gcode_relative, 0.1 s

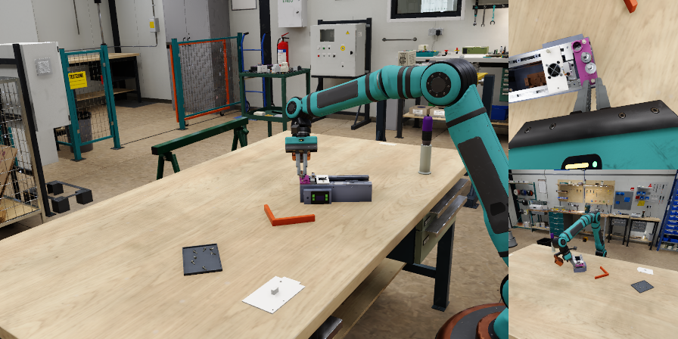R 786 -172 838, -18 44 -88, 92 38 0, 10. Base. Camera 182 1325 1361, 45 -84 -30, -89 -45 -5

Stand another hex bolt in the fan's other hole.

G91 G1 X0.1 Y0.0 Z7.9
